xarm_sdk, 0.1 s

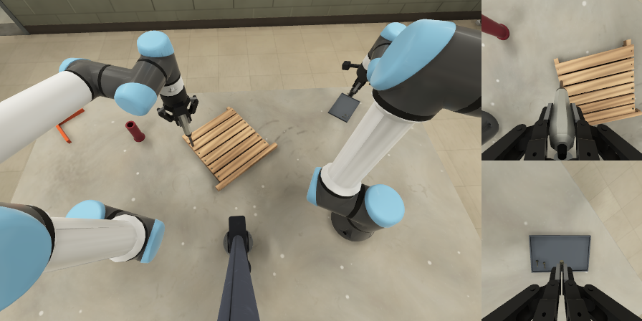R 580 -524 104, 8 2 -100, 78 -63 5, 2. L 390 168 213, 0 -1 -100, 38 -93 1, 27. Camera -97 -3 844, 45 -2 -89, -5 -100 0
right.set_servo_cartesian([579.6, -523.6, 104.5, 176.9, -3.7, 51.2])
right.set_gripper_position(18)
left.set_servo_cartesian([389.5, 168.4, 213.4, 179.6, 0.1, 22.2])
left.set_gripper_position(265)

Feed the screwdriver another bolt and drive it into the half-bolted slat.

right.set_servo_cartesian([562.2, -477.0, 112.3, 174.8, -7.6, 51.9])
right.set_gripper_position(0)
left.set_servo_cartesian([389.8, 168.4, 213.7, 179.6, 0.1, 22.2])
left.set_gripper_position(167)
